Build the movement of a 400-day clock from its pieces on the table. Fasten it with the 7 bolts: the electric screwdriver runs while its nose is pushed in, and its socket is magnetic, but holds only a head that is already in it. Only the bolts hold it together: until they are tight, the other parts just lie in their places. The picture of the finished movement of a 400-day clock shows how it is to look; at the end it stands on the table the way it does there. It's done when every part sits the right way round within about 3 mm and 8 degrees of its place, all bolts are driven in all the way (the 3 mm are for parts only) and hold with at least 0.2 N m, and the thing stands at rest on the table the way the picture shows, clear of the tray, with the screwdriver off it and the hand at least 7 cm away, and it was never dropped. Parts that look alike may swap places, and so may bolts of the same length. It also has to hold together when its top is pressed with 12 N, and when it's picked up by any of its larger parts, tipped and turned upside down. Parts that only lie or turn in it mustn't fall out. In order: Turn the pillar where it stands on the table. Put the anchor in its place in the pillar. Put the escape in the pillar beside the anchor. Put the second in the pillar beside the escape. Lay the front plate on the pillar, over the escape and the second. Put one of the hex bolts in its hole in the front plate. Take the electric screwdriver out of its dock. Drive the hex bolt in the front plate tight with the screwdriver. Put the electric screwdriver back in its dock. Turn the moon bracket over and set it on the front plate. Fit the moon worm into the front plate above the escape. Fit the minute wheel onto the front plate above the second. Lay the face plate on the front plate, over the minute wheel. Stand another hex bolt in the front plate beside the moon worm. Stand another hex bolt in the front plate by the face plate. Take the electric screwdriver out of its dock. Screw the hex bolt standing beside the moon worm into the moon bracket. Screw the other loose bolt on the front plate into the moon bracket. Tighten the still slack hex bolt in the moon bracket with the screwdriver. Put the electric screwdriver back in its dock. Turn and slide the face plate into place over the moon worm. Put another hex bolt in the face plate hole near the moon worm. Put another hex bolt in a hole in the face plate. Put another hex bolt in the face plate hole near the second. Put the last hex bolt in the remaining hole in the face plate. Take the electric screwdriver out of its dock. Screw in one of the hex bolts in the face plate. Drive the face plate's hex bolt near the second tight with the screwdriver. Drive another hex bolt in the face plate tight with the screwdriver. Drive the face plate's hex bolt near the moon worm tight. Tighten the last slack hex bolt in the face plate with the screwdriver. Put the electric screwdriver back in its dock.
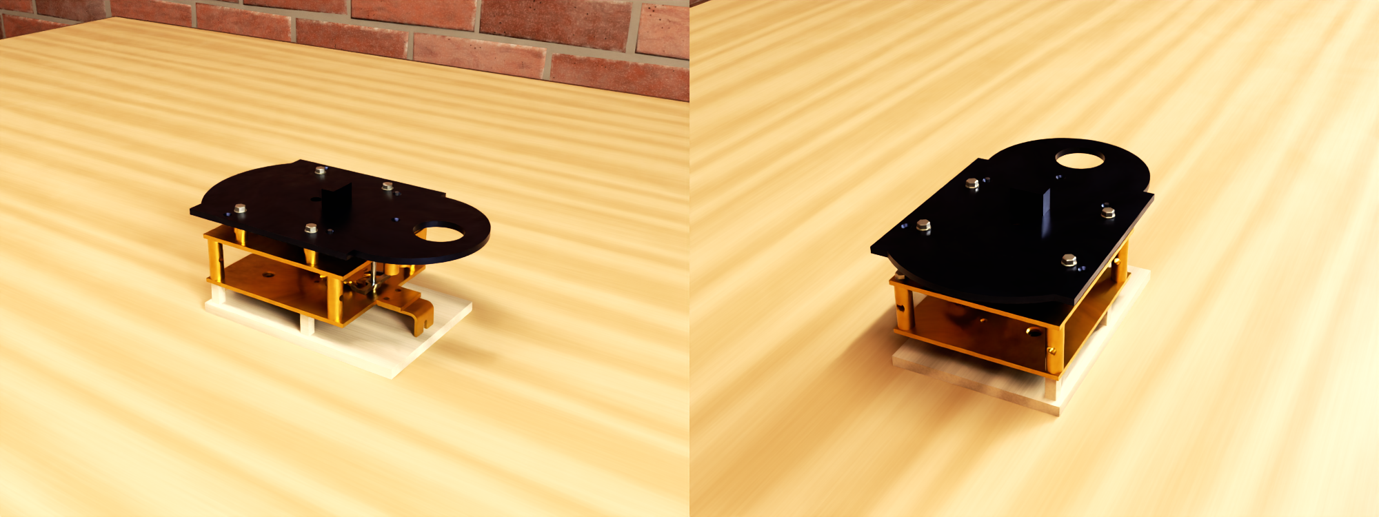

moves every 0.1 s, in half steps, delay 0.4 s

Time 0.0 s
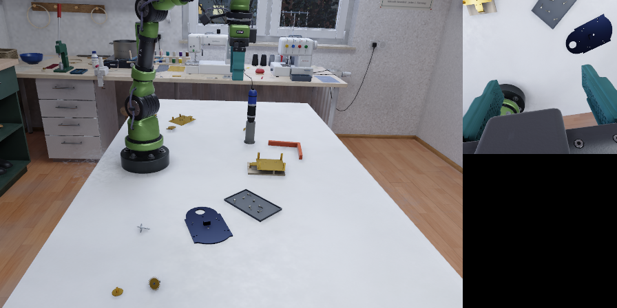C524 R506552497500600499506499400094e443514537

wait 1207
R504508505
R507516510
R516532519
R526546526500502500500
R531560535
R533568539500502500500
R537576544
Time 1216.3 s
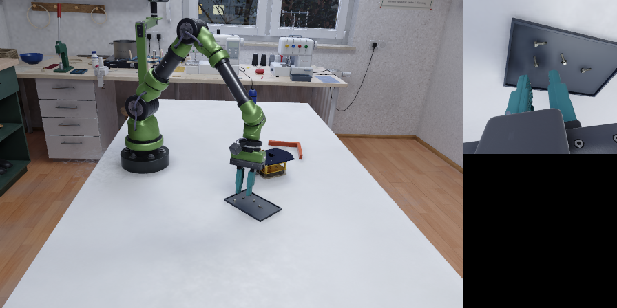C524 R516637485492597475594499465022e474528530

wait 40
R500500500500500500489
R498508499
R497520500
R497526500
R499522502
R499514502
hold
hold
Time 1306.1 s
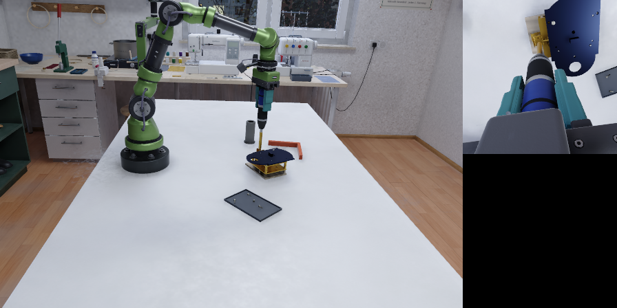C524 R532591550501600500549500413035e456517549

hold
hold
hold
hold
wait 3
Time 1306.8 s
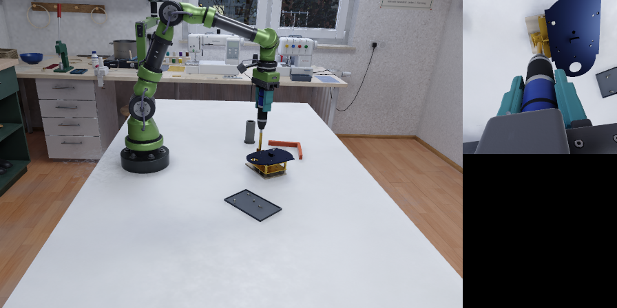C524 R532591550501600500549500413035e456517549

hold
hold
hold
hold
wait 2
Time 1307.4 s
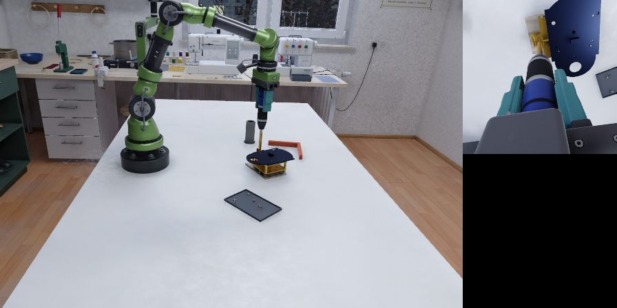C524 R532591550501600500549500413035e456517549

hold
hold
hold
hold
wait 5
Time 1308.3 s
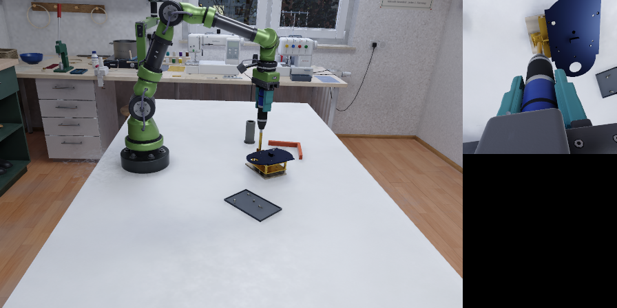C524 R532591550501600500549500413035e456517549

hold
hold
hold
hold
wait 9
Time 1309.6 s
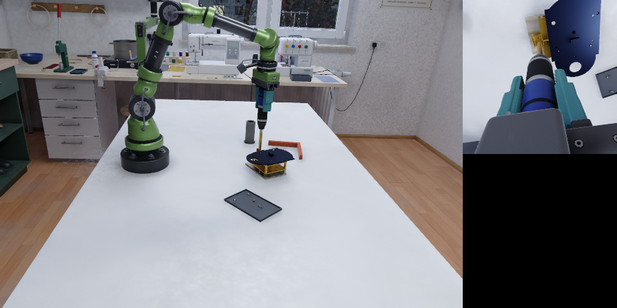C524 R532591550501600500549500413035e456517549

hold
hold
hold
hold
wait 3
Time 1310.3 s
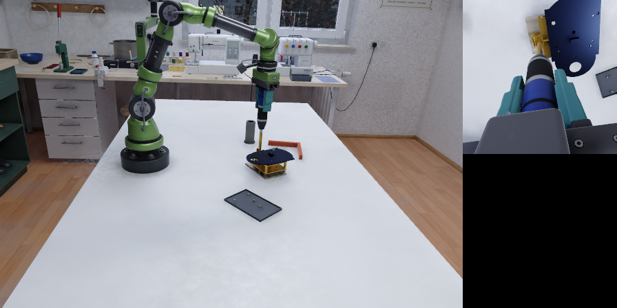C524 R532591550501600500549500413035e456517549

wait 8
R500504500
R500510500
R500508500
hold
hold
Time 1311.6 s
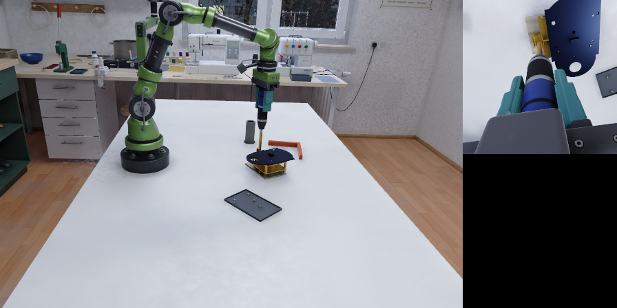C524 R532591550501600500549500413035e456517549

hold
hold
hold
hold
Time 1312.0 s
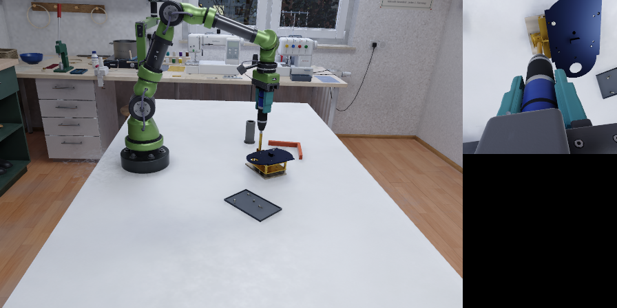C524 R532592550501600500549500413035e456517549

hold
hold
hold
hold
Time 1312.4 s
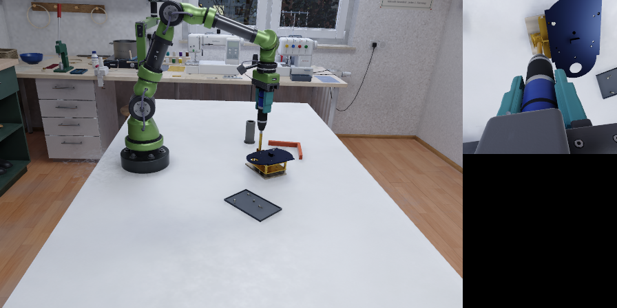C524 R532592550501600500549500413035e456517549

hold
hold
hold
R500500500
R500492500
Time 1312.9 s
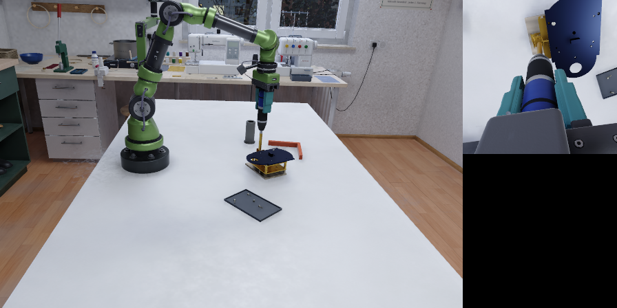C524 R532592550501600500549500413035e456517549

R500486500
hold
hold
R500496500
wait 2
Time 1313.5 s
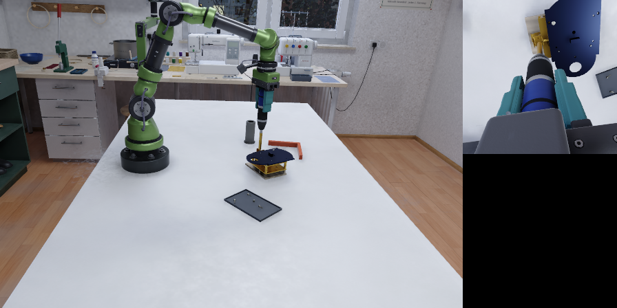C524 R532590550501600500549500413035e456517549

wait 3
R500500500
R500504500
R500504500
hold
hold
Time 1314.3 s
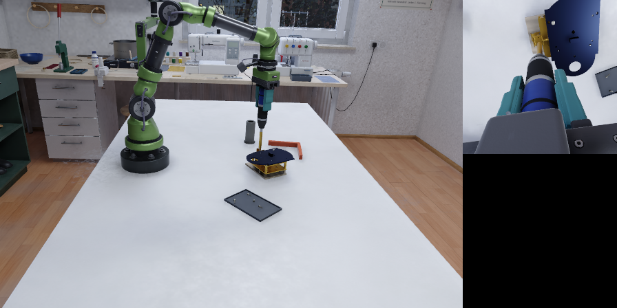C524 R532590550501600500549500413035e456517549

hold
hold
hold
hold
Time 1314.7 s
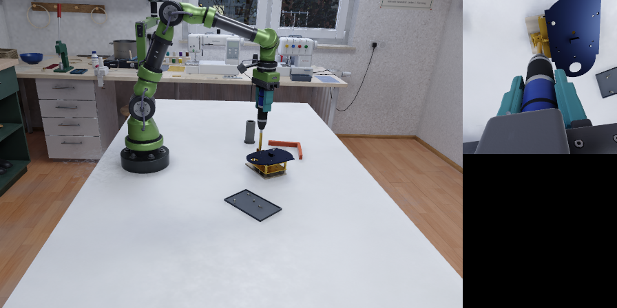C524 R532591550501600500549500413035e456517549

hold
hold
hold
hold
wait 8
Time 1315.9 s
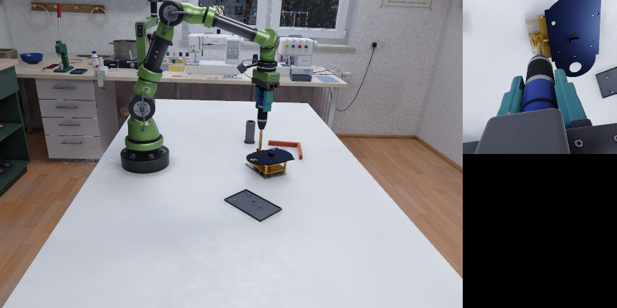C524 R532591550501600500549500413035e456517549

hold
hold
hold
hold
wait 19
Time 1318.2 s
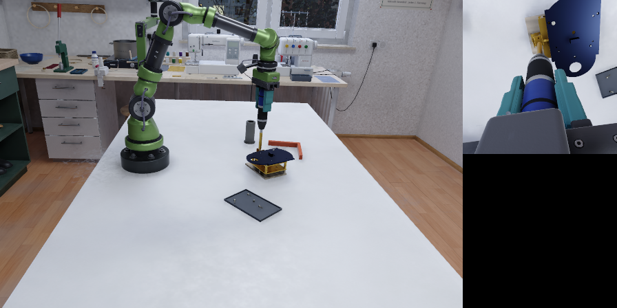C524 R532591550501600500549500413035e456517549

hold
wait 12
R497498500
R496498499
hold
